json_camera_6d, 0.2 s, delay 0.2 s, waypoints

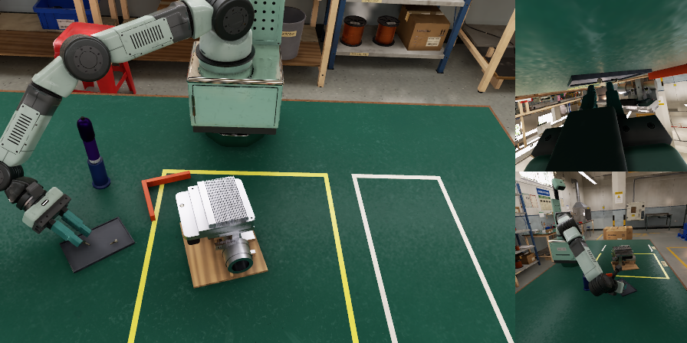R -413 151 1019, 75 65 14, 41 -62 67, 21. Camera 869, 5 -72 -70
{"arm": {"position": [-0.413, 0.151, 1.019], "rotation": [-0.519, 0.441, 0.732, 0.410, -0.624, 0.666], "gripper": 0.021}}

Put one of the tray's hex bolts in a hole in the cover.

{"arm": {"position": [-0.414, 0.151, 1.019], "rotation": [-0.519, 0.441, 0.732, 0.410, -0.623, 0.666], "gripper": 0.021}}
